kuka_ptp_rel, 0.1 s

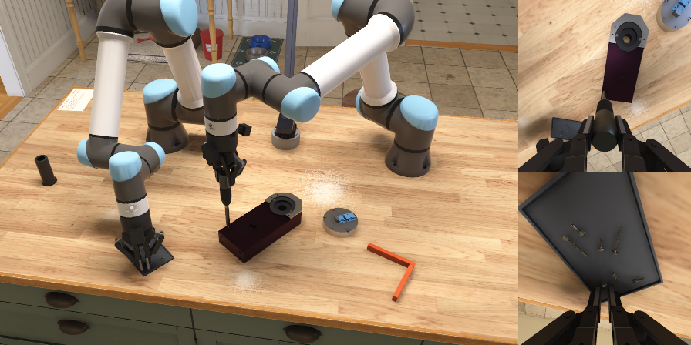R joints -5 23 121 159 83 -26, 625 -303 30, 25 10 -96, -38 93 0, 10. L joints 39 25 76 101 90 9, 489 -103 234, -1 0 -100, 50 87 0, 30. Camera 1408 142 1025, -76 -13 -64, -16 99 -1

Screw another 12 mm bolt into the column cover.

R: PTP_REL {A1 -0.03, A2 -0.01, A3 0.01, A4 -0.02, A5 -0.07, A6 -0.29}
R: GRIP(5.0)
L: GRIP(0.0)
